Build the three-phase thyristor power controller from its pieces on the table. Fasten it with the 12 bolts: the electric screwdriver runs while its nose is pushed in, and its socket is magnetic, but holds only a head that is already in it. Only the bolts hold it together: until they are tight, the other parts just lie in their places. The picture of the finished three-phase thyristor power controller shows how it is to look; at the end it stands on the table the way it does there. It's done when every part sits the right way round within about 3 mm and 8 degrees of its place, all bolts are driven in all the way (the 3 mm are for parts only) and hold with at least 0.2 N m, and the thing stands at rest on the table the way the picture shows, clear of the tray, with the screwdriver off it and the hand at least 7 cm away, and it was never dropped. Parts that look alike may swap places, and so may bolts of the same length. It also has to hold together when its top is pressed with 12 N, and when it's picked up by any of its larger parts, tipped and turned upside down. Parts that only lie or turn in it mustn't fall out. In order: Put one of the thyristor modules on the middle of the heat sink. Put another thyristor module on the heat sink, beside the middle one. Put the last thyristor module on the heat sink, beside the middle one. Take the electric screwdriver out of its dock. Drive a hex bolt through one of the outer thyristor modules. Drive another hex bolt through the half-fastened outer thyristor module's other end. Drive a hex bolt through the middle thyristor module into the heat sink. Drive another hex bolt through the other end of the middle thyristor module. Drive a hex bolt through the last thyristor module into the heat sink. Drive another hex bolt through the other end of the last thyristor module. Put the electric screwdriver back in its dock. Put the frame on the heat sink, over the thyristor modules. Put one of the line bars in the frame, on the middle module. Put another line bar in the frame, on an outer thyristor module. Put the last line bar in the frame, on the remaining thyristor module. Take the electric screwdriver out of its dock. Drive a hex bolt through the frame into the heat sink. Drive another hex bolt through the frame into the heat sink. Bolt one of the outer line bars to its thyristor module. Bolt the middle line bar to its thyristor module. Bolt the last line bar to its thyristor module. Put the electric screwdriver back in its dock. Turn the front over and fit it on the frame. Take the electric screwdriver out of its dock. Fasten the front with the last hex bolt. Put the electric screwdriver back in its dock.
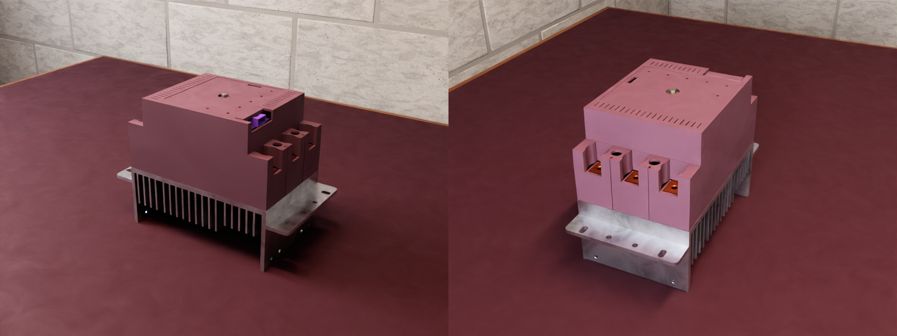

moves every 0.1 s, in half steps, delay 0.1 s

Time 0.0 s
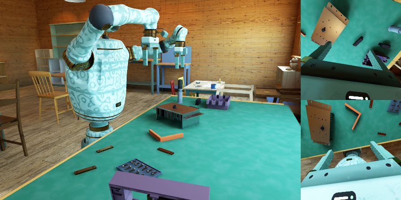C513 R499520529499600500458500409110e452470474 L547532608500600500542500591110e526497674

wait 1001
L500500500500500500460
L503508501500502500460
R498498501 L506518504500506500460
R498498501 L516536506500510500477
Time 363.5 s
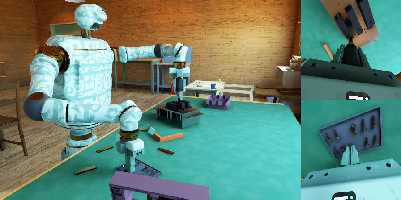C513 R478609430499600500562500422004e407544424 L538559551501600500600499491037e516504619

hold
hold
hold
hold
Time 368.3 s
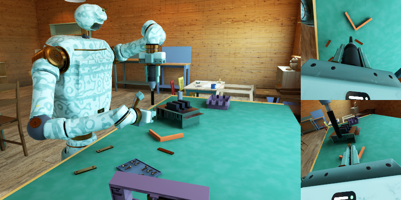C513 R502571488557519580582500442004e398567439 L499537496500600500591500459037e507488569

R507500510 L487494486499502498500
R502500504 L496496495
hold
hold
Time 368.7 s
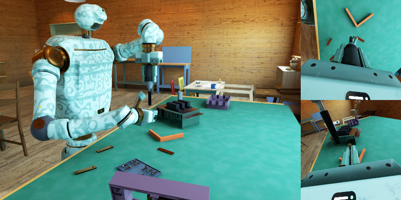C513 R503571490557518580581500442004e400569441 L497536492500600500591500458037e505488564

hold
hold
hold
hold
hold
hold
hold
hold
hold
L498496501
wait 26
L500498500
L506498498500496500500
L513500494500490500500
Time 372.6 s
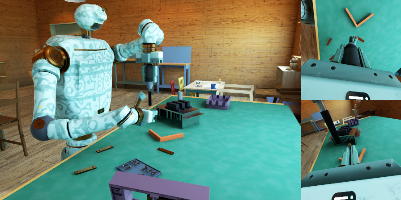C513 R503571490557518580581500442004e400569441 L497536492500600500591500458037e505488564

L521504489498486501500
L523508488498486501500
L517506493500488500500
L507504497
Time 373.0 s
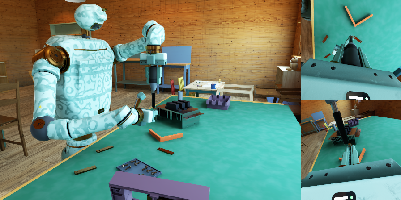C513 R503571490557518580581500442004e400569441 L502538490499600500595501468037e504489562

hold
R498498501
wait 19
L501498502
L501500502
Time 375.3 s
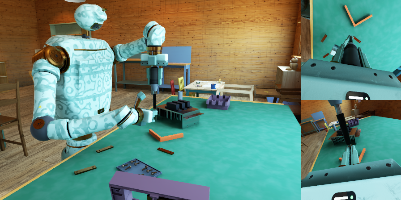C513 R503571490557518580581500442004e400569441 L502539490500600500595500469037e504490562

L499504503
L499504503
L500504500500504500500
L500504500500512500500
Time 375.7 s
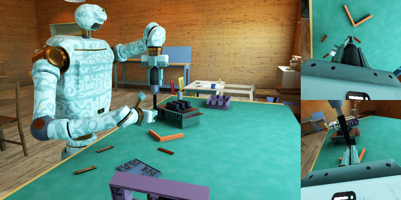C513 R503571490557518580581500442004e400569441 L503540490499600500595500469037e504490562

L498502501500520500500
L498502501500528500500
L498502501500532500500
L501500502500532500500
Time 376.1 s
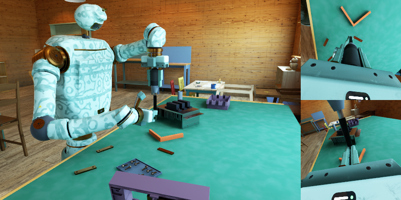C513 R503571490557518580581500442004e400569441 L503540490499600500588500453037e505492562

L501498502500528500500
L498498501500522500500
L498498501499514498500
hold
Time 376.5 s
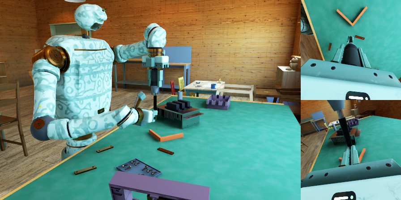C513 R503571490557518580581500442004e400569441 L503541490499600500577500437037e505494562

L498498501500500500500
hold
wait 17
L501496502
L499494503
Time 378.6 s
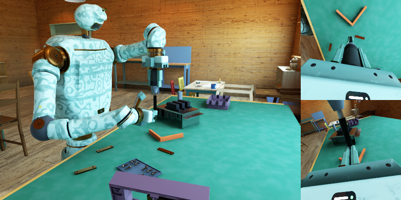C513 R503571490557518580581500442004e400569441 L503541490499600500577500436037e505495562

hold
L497496503
L495496504
hold
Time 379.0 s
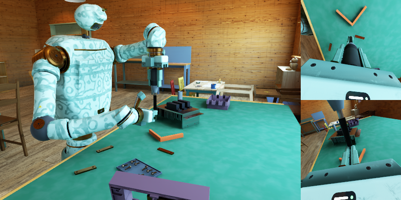C513 R503571490557518580582499442004e400569441 L503540490500600499577500436037e505494562

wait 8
L498496501
L500496500
hold
L500498500
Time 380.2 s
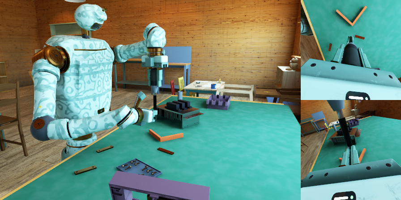C513 R503571490557517580582500442004e400569441 L503540490500600499577500436037e505494562

hold
L499498503
L499500503
hold
